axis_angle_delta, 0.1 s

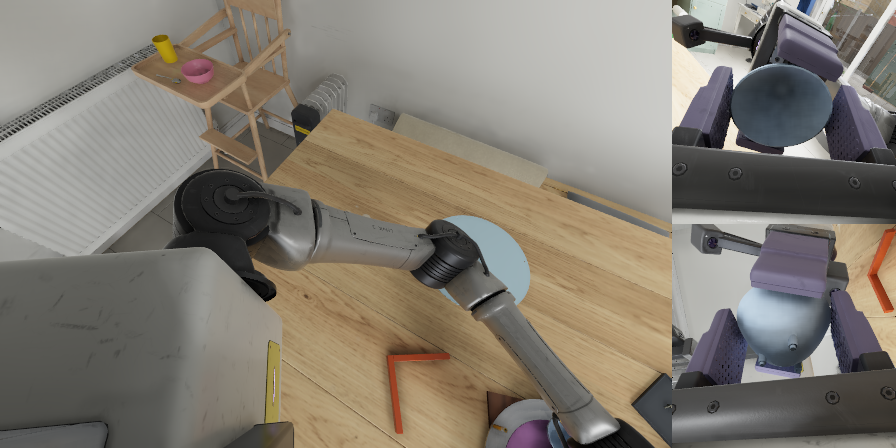R 552 -226 258, -23 97 -8, 6 -7 -100, 66. L 549 -220 258, 27 -93 23, -95 -22 23, 71. Base. Camera 165 66 634, 4 49 -87, 100 -8 0

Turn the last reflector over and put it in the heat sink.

right gripper: 6.1
left position: 0.0 0.0 0.0; gripper: 5.5
